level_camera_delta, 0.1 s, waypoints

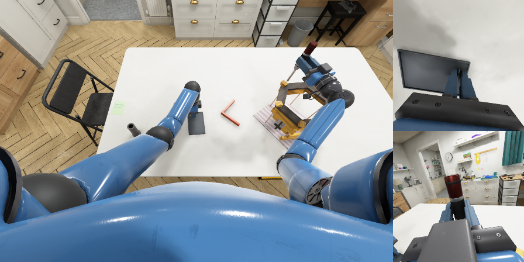R 459 477 572, -35 -2 94, 94 0 35, 30. L -20 811 504, 0 100 -1, -9 1 100, 11. Base. Head 0 64. Camera 826, 0 90 44, 100 0 0

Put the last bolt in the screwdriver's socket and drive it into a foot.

R499502500500500500470 L499500500500500498496 B500500500 E501500
